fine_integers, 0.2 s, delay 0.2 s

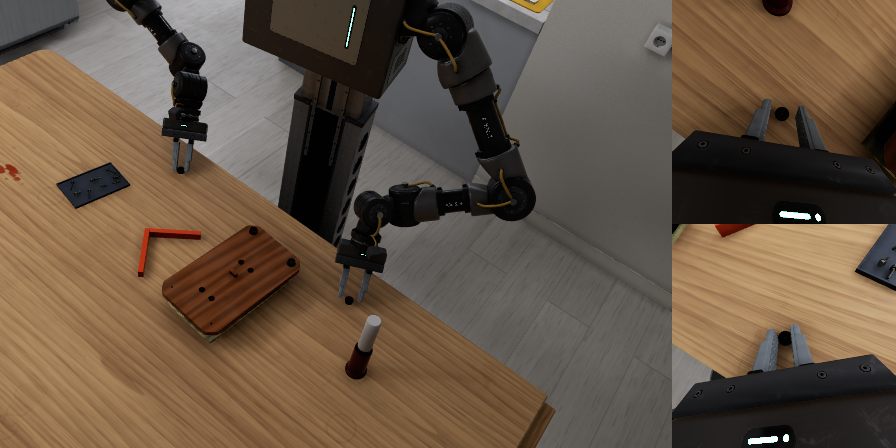R 245 -266 17, 61 28 -75, 41 -91 0, 19. L 388 296 33, 52 15 -84, 28 -96 0, 35. Base. Camera 1307 457 1250, -66 -17 -73, -42 89 17
24507,-26589,1735,-27380,-5858,-10425,1941,38814,29592,3256,-29131,-4196,-8540,3538,0,0,0

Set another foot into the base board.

26883,-25168,4282,-27558,-5637,-10629,1252,38816,29594,3255,-29131,-4194,-8541,3538,0,-1,-5
